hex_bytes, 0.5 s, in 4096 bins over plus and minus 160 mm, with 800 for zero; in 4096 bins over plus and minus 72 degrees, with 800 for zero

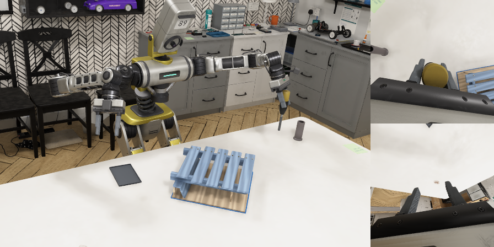R -239 691 1352, 0 84 -54, 99 -6 -9, 60. L 502 666 1698, 37 90 -25, -57 1 -82, 36. Base. Camera 944, 3 42 90, 100 -7 0

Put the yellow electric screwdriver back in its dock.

80080080080080080074B82C23D81486F7FE719C2D800800800
